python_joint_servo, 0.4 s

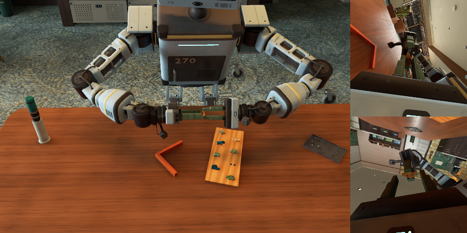R joints 88 47 -75 107 -19 32 -122, 470 -19 192, 0 100 1, -89 0 -45, 58. L joints 101 47 -92 108 3 29 -53, 467 10 194, 0 -100 0, -50 0 86, 18. Torso joints 371. Base. Camera 1353 -120 893, -78 1 -63, 2 100 0
right.servo_j([1.528, 0.812, -1.312, 1.873, -0.327, 0.559, -2.127])
right.gripper.move(0.058)
left.servo_j([1.761, 0.815, -1.606, 1.890, 0.045, 0.498, -0.918])
left.gripper.move(0.018)
torso.move(0.371)
base.move(0.000, 0.000, 0.000)

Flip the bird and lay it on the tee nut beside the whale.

right.servo_j([1.518, 0.780, -1.308, 1.865, -0.332, 0.544, -2.132])
right.gripper.move(0.048)
left.gripper.move(0.012)
